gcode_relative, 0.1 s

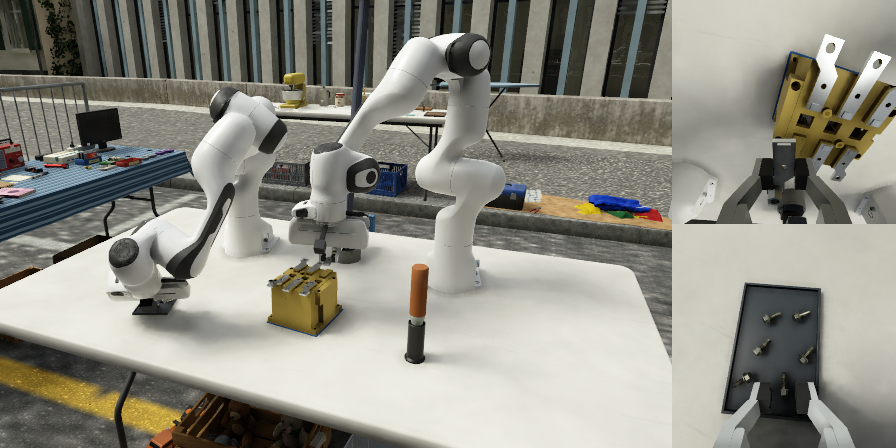R 513 -366 34, -57 -28 -77, -45 89 0, 20. L 386 93 181, 1 0 -100, 17 -99 0, 17. Camera 1435 523 689, -87 -34 -35, -36 93 0

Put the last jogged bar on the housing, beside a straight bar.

T2 G91 G1 X-8.8 Y-5.3 Z-7.0 A0.1 B-0.1 C-4.2 S7.5
